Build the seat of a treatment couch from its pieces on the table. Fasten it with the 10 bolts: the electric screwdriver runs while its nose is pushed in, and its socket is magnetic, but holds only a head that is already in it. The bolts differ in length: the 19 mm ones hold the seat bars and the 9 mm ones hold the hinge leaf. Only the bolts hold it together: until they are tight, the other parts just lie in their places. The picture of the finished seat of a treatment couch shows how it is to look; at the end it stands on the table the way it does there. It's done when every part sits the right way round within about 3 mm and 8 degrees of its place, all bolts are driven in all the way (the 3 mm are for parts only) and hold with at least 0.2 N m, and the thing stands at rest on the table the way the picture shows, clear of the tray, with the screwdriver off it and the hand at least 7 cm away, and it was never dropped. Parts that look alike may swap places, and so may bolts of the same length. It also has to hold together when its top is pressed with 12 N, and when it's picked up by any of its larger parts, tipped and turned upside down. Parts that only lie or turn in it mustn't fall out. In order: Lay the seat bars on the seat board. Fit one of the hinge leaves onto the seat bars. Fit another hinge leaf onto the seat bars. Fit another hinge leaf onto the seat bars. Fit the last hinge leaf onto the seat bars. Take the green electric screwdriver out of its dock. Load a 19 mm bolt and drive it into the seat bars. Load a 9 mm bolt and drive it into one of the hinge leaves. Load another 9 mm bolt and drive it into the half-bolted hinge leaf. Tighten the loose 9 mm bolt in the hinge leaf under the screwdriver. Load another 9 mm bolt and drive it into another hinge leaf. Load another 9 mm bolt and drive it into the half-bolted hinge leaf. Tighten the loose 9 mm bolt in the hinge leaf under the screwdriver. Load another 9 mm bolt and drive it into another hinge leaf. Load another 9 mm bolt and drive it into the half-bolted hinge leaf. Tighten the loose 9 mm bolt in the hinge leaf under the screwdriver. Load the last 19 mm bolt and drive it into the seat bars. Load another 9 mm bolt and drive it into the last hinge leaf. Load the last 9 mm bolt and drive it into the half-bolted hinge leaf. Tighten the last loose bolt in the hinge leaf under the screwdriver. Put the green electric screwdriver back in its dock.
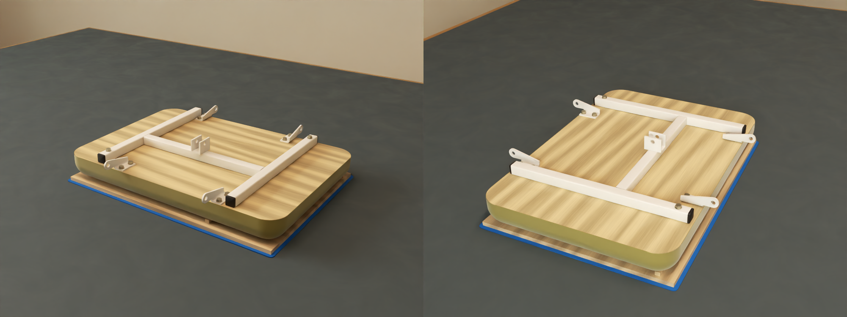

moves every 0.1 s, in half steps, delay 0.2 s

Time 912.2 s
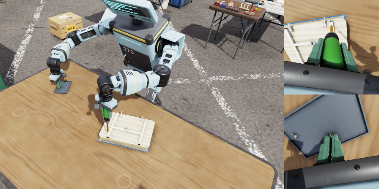C541 R360771573500600500474500403005e380705647 L468717454501600500417500556033e537669487

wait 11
R499500502500500500504
R499500502500500500504
hold
hold
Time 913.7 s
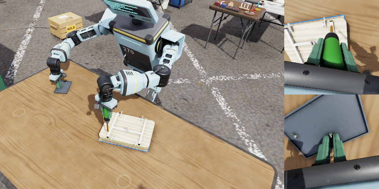C541 R360771573500600500474500403008e380705647 L468717454501600500417500556033e537669487

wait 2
R500500500500500500503
R500500500500500500503
R500502500500500500495
hold
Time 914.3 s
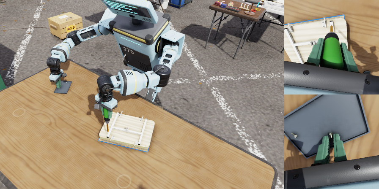C541 R360771573500600500474500403011e380705647 L468717454501600500417500556033e537669487

R502500501
hold
R500500500500500500497
hold
